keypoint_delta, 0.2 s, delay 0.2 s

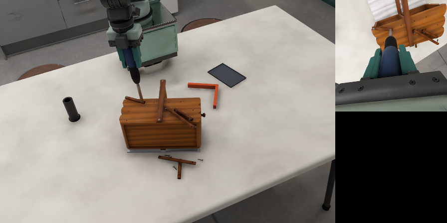R -159 594 824, 5 100 -6, 98 -6 -17, 34. Camera 920, -5 70 71, 100 8 0

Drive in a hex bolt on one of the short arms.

R483498501527497495461503508
